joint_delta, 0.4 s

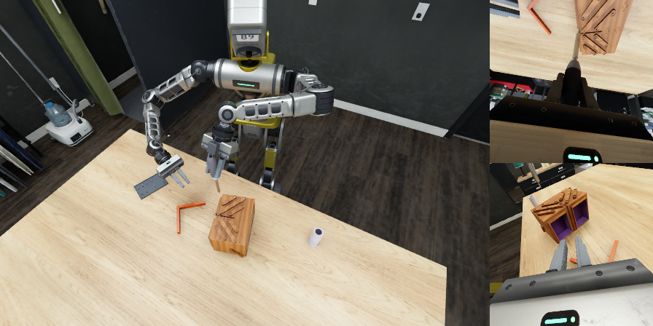R joints 30 60 -46 99 -57 33 -66, 494 -181 162, 46 80 -37, 86 -51 -4, 17. L joints 114 17 -100 89 -95 69 -123, 540 -6 357, 51 -17 -84, 31 95 0, 29. Torso joints 426. Base. Camera 969 240 1000, -60 -18 -78, -25 97 -3

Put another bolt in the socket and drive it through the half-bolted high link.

R612608411495350649698500 L476634470605450469500490 B500500500
